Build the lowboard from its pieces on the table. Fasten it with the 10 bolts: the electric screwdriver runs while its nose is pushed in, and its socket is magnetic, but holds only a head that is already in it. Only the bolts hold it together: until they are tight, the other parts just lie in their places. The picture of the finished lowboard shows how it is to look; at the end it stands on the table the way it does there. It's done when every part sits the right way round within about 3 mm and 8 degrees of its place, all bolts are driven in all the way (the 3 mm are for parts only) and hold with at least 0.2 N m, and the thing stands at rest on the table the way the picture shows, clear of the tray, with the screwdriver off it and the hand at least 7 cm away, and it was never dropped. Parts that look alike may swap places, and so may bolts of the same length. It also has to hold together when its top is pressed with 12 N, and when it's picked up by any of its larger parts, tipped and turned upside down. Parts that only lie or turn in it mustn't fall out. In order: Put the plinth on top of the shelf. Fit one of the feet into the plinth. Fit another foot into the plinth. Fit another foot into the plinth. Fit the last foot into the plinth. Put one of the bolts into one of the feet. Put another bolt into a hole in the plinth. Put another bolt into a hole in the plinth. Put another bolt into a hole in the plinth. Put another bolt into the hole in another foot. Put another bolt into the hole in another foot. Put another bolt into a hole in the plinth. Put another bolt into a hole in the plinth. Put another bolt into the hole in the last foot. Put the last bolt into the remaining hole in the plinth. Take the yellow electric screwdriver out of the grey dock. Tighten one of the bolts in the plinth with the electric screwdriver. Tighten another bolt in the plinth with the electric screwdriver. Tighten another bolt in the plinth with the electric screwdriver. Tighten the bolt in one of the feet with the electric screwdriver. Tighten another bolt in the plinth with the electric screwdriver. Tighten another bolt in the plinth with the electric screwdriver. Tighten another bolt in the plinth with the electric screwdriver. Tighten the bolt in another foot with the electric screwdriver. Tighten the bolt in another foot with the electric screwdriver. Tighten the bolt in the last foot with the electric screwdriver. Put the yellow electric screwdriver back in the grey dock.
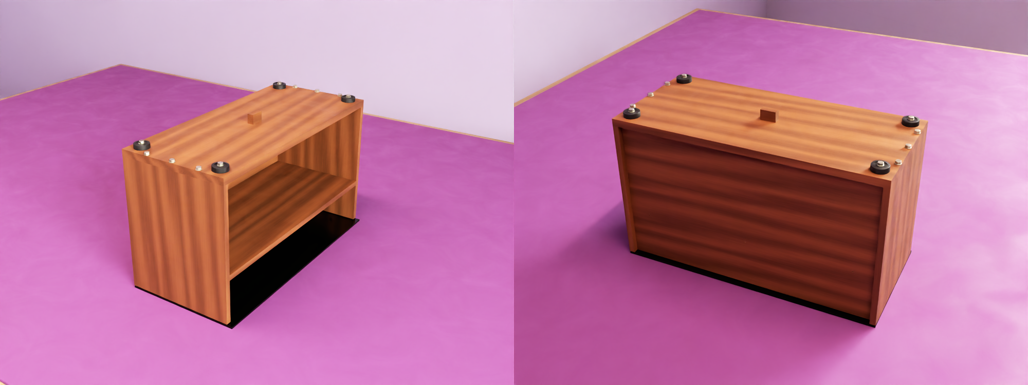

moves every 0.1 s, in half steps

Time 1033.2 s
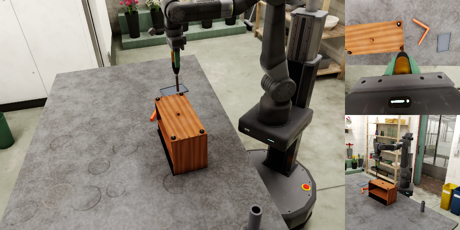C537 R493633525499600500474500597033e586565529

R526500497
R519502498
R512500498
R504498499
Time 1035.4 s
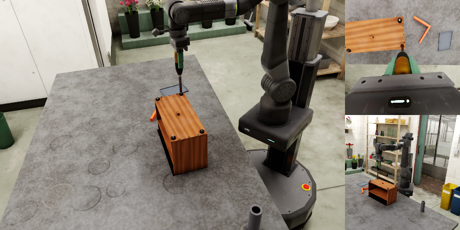C537 R497634525499600500474500597033e589564529

R501500502497500497500
R497498505493500495500
R490500510491500492500
R489502512492500491500
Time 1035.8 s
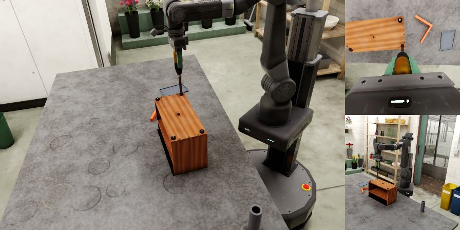C537 R496634525502600497474503596033e586565529

R492500509495500494500
R498498504499500498500
R501498502
hold
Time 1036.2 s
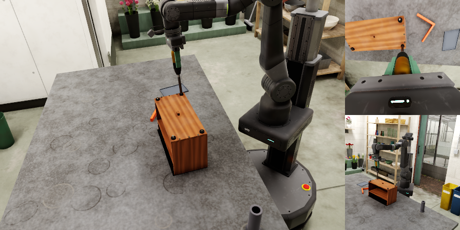C537 R495635527506600493474509596033e583566529

hold
hold
hold
hold
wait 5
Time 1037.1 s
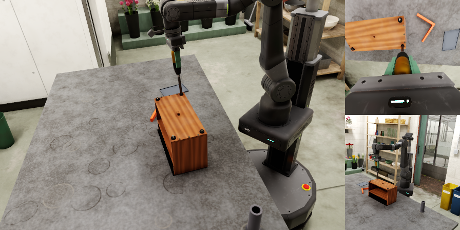C537 R495635527506600493474509596033e583566529

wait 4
R502498499
R505498496505500503500
R509498492508500507500
R512496490508500509500
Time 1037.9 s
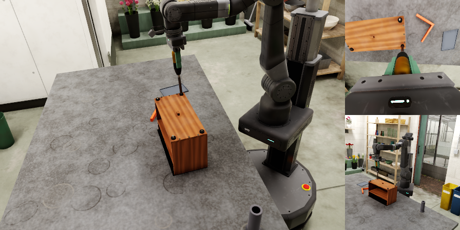C537 R495634526504600495474506596033e584565529

R512496490506500508500
R512496493505500506500
R511498494504500505500
R507500497
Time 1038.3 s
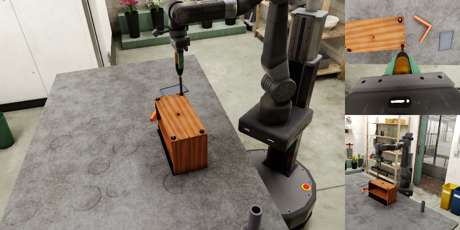C537 R497634524499600500474500597033e589564529

R502504499
R500506500
R502508499
R502510499
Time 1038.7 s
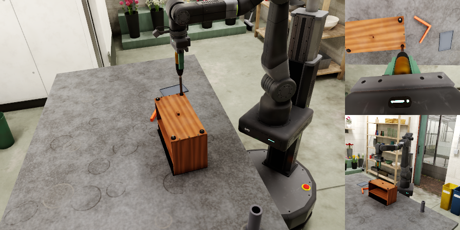C537 R497635524499600500474500597033e589564529

R502510499
R502510499
hold
hold
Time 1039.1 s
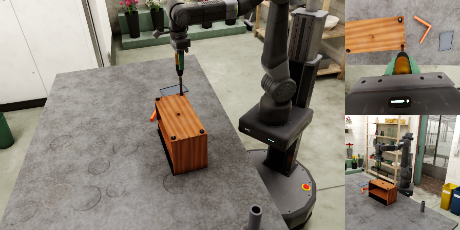C537 R497635524498600500474500597033e589564529

R502508499
R502510499
hold
hold
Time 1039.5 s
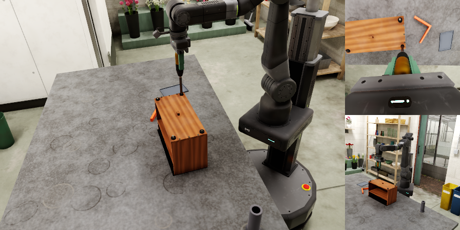C537 R497635524498600500474500597033e589564529

hold
R500508497
hold
hold
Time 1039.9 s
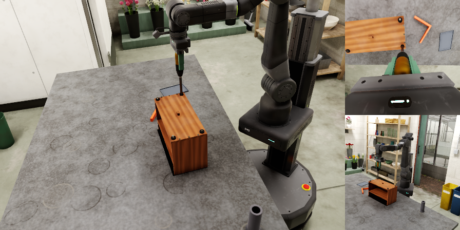C537 R497636524499600500474500597033e589564529

hold
hold
hold
hold
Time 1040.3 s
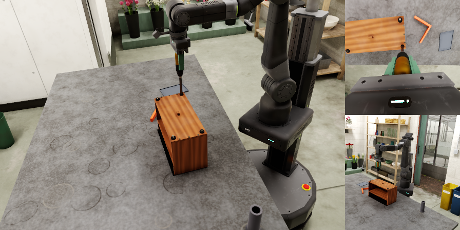C537 R497636524499600500474500597033e589564529

hold
hold
hold
hold
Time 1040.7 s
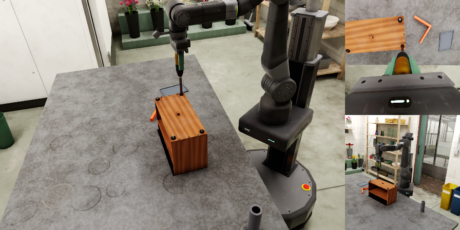C537 R497636524499600500474500597033e589564529

hold
hold
hold
hold
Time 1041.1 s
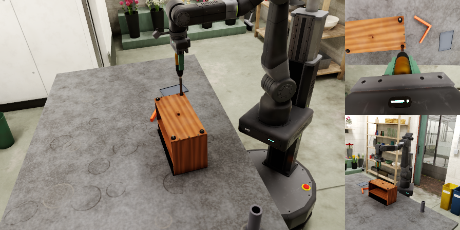C537 R497636524499600500474500597033e589564529

hold
hold
hold
hold
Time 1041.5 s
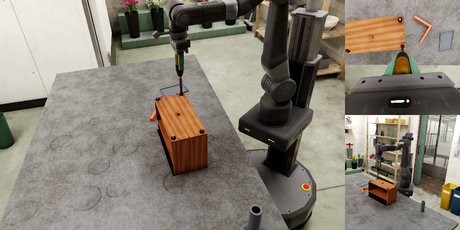C537 R497636524499600500474500597033e589564529

hold
hold
hold
R502506499
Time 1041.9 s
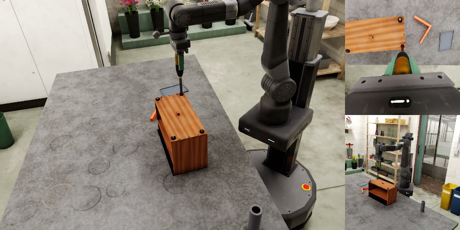C537 R497636524499600500474500597033e589564529

hold
R503506500
hold
R502508499
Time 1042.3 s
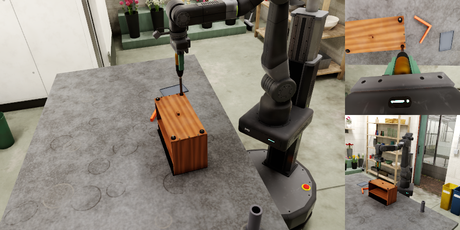C537 R497636524499600500474500597033e589564529

R502508499
hold
hold
hold
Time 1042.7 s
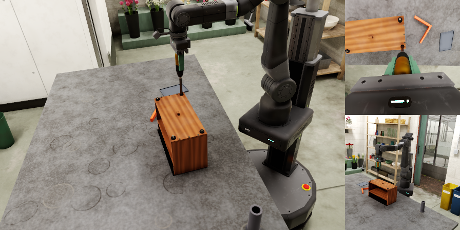C537 R497636524499600500474500597033e589564529

hold
R502508499
hold
hold
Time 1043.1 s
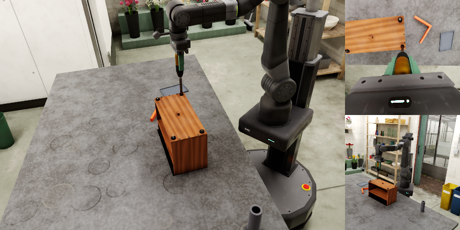C537 R497637524499600500474500597033e589564529

hold
hold
R500506500
hold
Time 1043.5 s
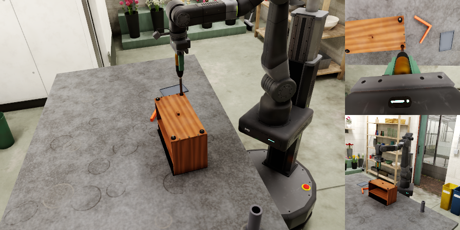C537 R497637524499600500474500596033e589564529

hold
hold
R502508499
hold
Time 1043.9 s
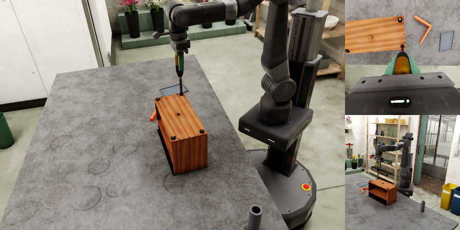C537 R497637524499600500474500596033e589564529

hold
hold
hold
R500508500
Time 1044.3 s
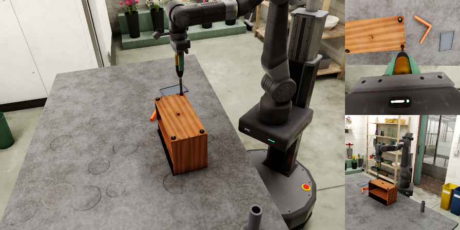C537 R497637524499600500474500597033e589564529

hold
R503508500
hold
R502508499
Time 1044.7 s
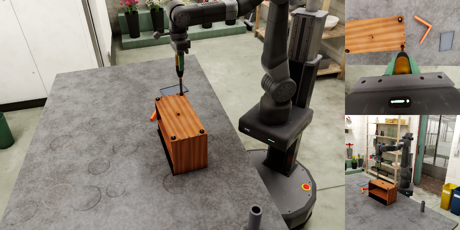C537 R497637524498600500474500597033e589564529

hold
hold
hold
hold
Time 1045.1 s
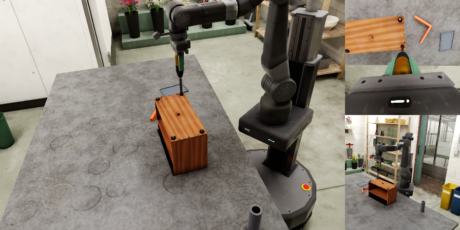C537 R497637524499600500474500597033e589564529

hold
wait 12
R502502499
R502492499
R500482500
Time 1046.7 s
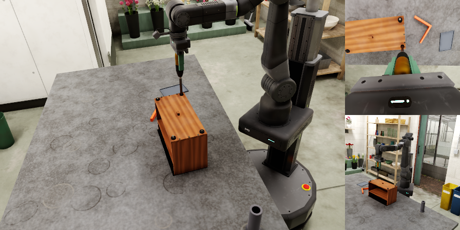C537 R497636524499600500474500597033e589564529

R500476500
R501474502
hold
hold
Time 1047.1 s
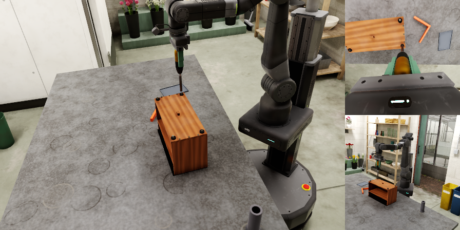C537 R497632524499600500474500597033e589564529

hold
R502498499
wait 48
R493498498
R481498495
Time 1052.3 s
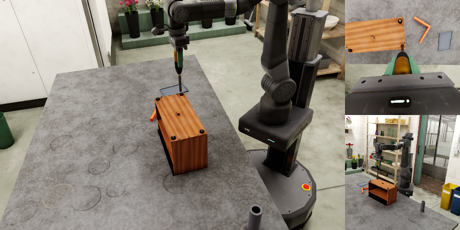C537 R496632524499600500474500597033e588564529

R460498489
R444498481
R431496479
R426494478
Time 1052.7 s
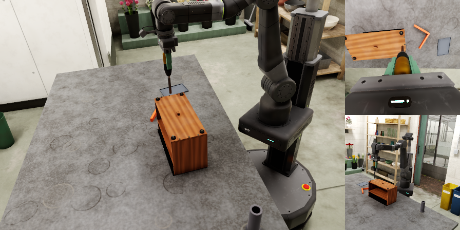C537 R483632520499600500474500597033e577567526

R424496479
R428498481
R445500483
R467500488
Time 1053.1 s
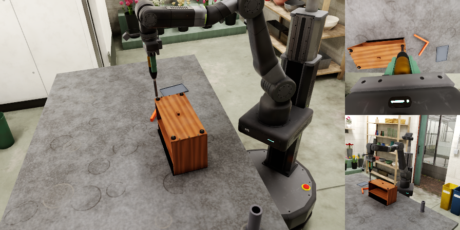C537 R469633516500600500474500597033e562573523

R485496494
hold
hold
hold
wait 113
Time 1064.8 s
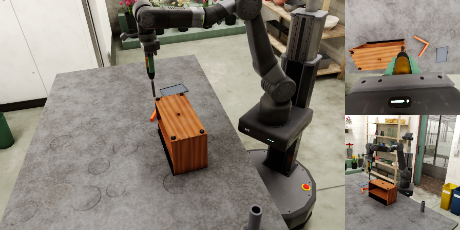C537 R467632516499600500474500597033e560574522

R510496502
R515498503
R518498503
R515500503
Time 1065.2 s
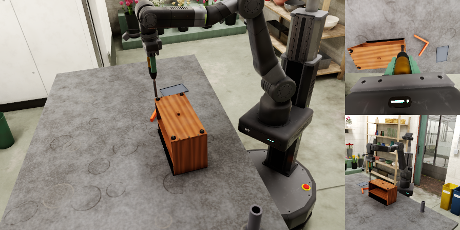C537 R470633517499600500474500597033e562573522

hold
hold
hold
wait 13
R503498500
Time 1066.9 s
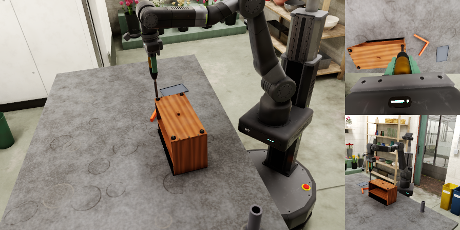C537 R470633517499600500474500597033e563573523

R503500500
R503502500
R504502499
R503500497502500499500
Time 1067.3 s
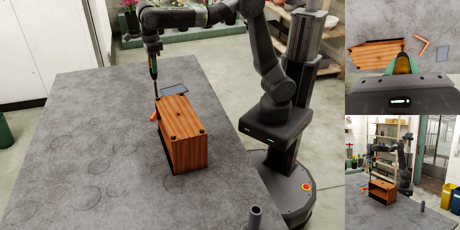C537 R470634517499600500474500597033e563573523

R497502497503500495500
R491500495504500489500
R488502494504500486500
R489502496504500489500
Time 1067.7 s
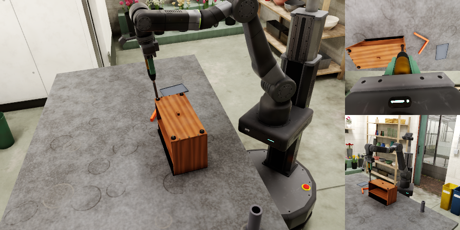C537 R468634516507600503474499597033e557576521

hold
hold
hold
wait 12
R503502500
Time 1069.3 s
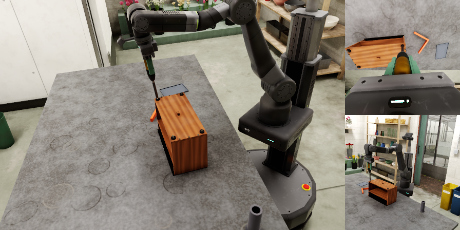C537 R467634516508600503474499597033e554577520

R503506500
R503508500
R503510500
R503512500
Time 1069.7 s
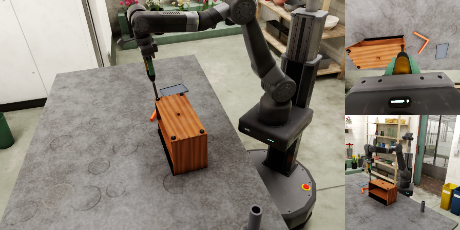C537 R467635516508600503474499597033e554577520

R504512502
R503510500
hold
hold
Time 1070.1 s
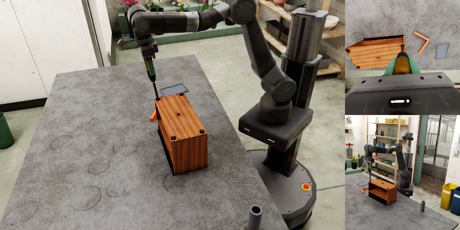C537 R468636516508600503474499597033e555577520

R500504500
R500500500
R502498499
R502498499
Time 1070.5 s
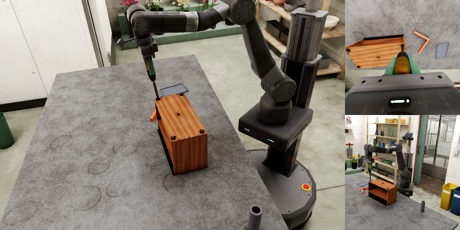C537 R468635516509600504474499597033e554577520

hold
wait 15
R503500500
R506500501498500504500
R511500501496500508500
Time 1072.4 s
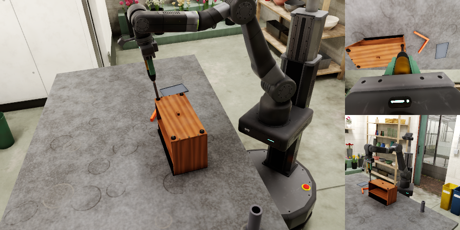C537 R468635516509600504474499597033e555577520

R517500505496500511500
R518500506494500512500
R515500506495500509500
R513500503498500507500
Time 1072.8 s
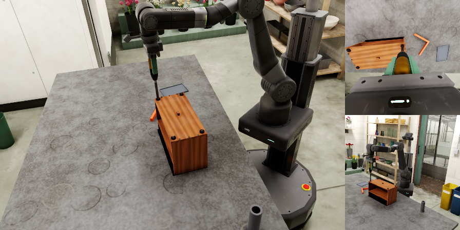C537 R471634517500600500474500597033e563573523

R506504501
R503506500
R502508499
hold
